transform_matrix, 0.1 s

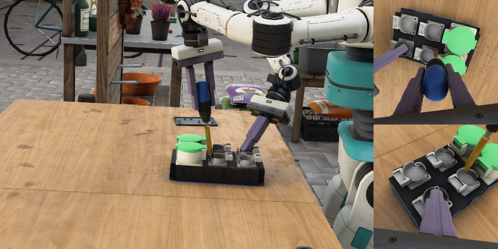R 349 117 827, 43 57 -71, 80 -60 0, 0. L 472 151 957, -17 -11 -98, 86 46 -20, 36. Base. Camera 337 1789 1363, 10 -96 -27, -99 -12 6
right matrix: 0.424 0.799 0.425 0.349 0.564 -0.601 0.567 0.117 0.709 -0.001 -0.705 0.827; gripper: 0.000
left matrix: -0.477 0.863 -0.167 0.472 0.879 0.465 -0.111 0.151 -0.018 -0.199 -0.980 0.957; gripper: 0.036
base: 0.000 0.000 0.000

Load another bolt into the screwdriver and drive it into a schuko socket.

right matrix: 0.443 0.799 0.407 0.346 0.581 -0.602 0.548 0.114 0.683 -0.006 -0.731 0.808
left matrix: -0.489 0.850 -0.198 0.479 0.872 0.470 -0.135 0.156 -0.022 -0.238 -0.971 0.961; gripper: 0.026
